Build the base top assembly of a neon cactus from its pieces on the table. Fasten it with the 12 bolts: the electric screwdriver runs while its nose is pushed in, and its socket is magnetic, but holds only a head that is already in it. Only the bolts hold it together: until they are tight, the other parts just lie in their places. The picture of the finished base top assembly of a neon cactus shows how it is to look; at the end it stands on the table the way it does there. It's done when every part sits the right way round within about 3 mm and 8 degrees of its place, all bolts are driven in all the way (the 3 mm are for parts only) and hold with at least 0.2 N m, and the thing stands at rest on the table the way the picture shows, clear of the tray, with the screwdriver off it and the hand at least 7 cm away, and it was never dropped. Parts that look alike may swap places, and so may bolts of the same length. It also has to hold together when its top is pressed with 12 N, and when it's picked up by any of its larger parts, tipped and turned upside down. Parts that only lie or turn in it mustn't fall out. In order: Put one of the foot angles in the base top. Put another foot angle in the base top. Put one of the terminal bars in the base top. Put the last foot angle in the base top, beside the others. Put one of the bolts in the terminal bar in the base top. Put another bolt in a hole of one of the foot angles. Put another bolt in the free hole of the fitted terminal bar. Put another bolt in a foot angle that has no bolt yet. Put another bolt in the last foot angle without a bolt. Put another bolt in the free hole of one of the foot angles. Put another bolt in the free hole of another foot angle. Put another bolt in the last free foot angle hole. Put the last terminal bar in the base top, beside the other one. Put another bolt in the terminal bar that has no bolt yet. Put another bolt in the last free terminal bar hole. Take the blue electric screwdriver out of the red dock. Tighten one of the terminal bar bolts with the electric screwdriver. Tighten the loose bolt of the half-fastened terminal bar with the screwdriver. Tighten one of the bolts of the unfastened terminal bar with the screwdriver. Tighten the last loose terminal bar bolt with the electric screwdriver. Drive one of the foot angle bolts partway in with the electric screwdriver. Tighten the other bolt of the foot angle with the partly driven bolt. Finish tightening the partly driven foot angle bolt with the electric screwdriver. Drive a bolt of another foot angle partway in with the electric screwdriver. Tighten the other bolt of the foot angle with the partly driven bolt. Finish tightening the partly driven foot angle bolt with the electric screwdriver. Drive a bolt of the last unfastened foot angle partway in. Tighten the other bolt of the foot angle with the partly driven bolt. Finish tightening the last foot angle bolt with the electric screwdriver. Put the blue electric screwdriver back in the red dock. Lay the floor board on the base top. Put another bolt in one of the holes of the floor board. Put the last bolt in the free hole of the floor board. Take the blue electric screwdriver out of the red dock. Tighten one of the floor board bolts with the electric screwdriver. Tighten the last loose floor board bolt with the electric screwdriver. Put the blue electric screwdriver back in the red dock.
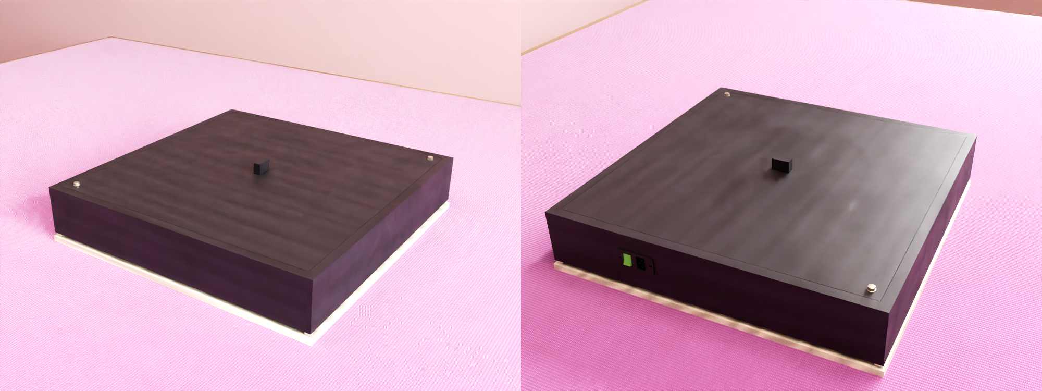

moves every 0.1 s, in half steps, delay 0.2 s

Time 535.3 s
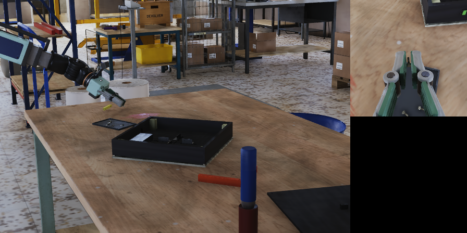C514 R446621790577552463457500410006e380582805

hold
R502496497
hold
hold
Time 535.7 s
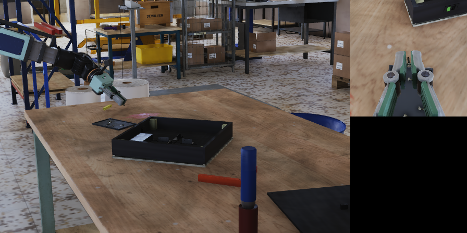C514 R447619788569556454444500417006e385579808

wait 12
R501500498500502500500
R503498495502506501500
R505496491502512504500
R506492485503522506500
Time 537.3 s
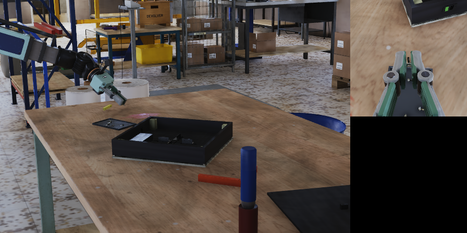C514 R447619787568556453443500418006e386579808

R509490480505530507500
R511488476508538509500
R512486475508544509500
R513486473510548510500
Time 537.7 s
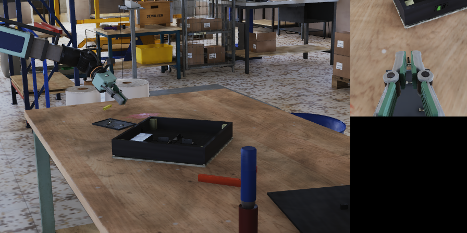C514 R448618785561559447434500425006e389577809

R513486473511548509500
R513488473511550509500
R513488473511550509500
R513490473512550507500
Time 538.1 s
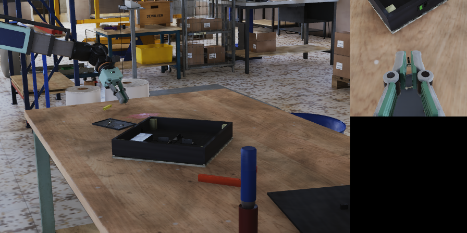C514 R450616781543565438418500443006e400573810

R513490473512550507500
R513490473513550505500
R515490474513548505500
R515490474514550503500
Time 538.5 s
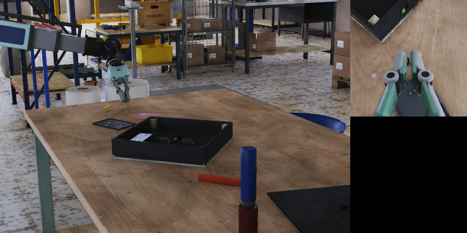C514 R452614777524571433406500466006e413569810

R514490476512550502500
R514490476512550502500
R513490473513550501500
R513492473513548501500
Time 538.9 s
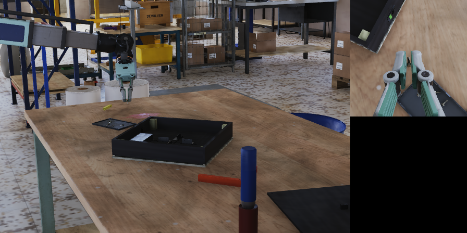C514 R454613773505576435400499492006e425566806

R513494473514548499500
R515494474514548499500
R515494474514550496500
R517494475514550496500
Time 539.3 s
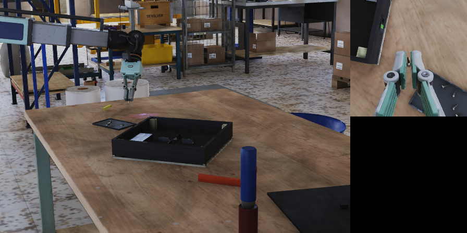C514 R456611769489580442402499518006e437563800

R517494475514550496500
R517494475514550496500
R517494475513548494500
R514496476513548494500
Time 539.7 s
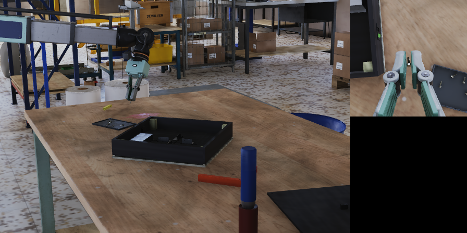C514 R459610765476585452410498543006e446560792

R514498476511548493500
R514500476511550493500
R516500477509550492500
R516498477510550490500
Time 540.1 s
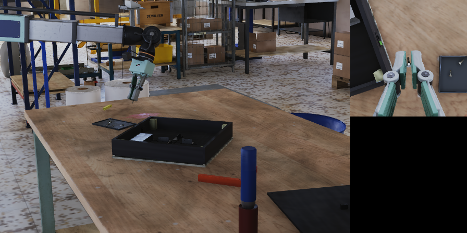C514 R461610761469588465423498564006e453558782

R517498478509548489500
R518498476509548489500
R518498476509548489500
R518498473507550488500
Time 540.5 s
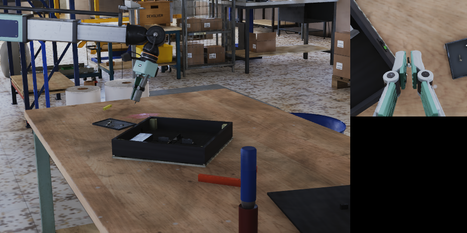C514 R463610758466591477440498580006e457556773

R518496473505550487500
R518498471505550487500
R519498474505548487500
R519498474503548486500
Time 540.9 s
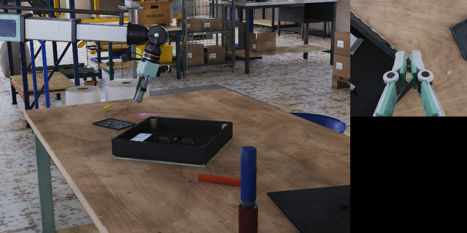C514 R466609754467594491466497594006e459554763

R519498474503550486500
R518500476502550485500
R518502476502550485500
R518504476500548484500
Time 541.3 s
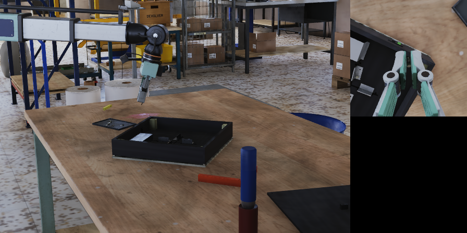C514 R469609750473596500491497600006e460553755

R517504475499548486500
R517504475499548486500
R517502475499550486500
R519502474496550486500
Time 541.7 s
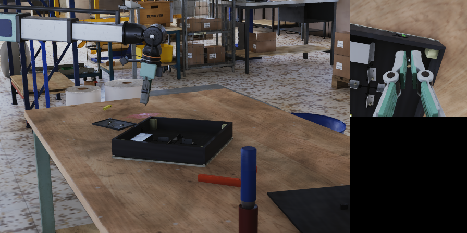C514 R471609746482598506517497599006e458552748

R518502471494550485500
R518504471494550487500
R518504473494548487500
R518506473494548487500
